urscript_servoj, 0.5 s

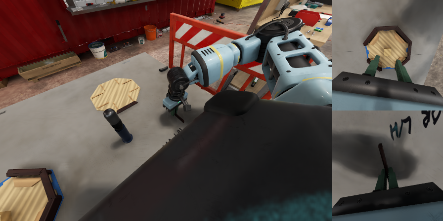R joints 128 64 -120 125 -99 68 62, 402 -296 27, 0 2 -100, 0 100 2, 7. L joints 120 64 -66 108 -80 112 -55, 461 350 266, -1 -5 -100, -98 19 0, 45. Torso joints 367. Base. Head -42 54. Camera 183 -48 498, 44 -39 -81, -66 -75 0
servoj([2.2372, 1.1118, -2.0921, 2.1794, -1.7364, 1.1942, 1.0760]) # right
rq_move(239) # right
servoj([2.0924, 1.1149, -1.1484, 1.8785, -1.4019, 1.9477, -0.9542]) # left
rq_move(151) # left
set_torso([0.367])
set_base([0.000, 0.000, 0.0000])
set_head([-0.7251, 0.9439])

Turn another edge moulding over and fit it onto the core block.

servoj([2.3028, 1.1187, -1.9306, 2.1531, -1.4980, 1.2314, 0.3943]) # right
rq_move(255) # right
servoj([2.1647, 0.9356, -1.2345, 1.7148, -1.3009, 1.7970, -0.4715]) # left
set_torso([0.373])
